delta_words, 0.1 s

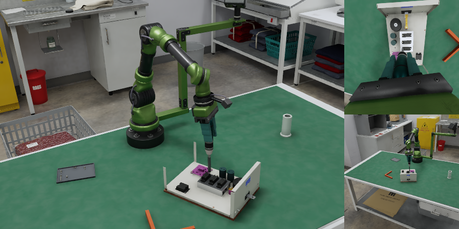R 103 690 1166, 15 99 -6, -45 1 -89, 30. Camera 905, -2 46 89, 100 4 0

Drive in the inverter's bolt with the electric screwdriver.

R down 2 close 30
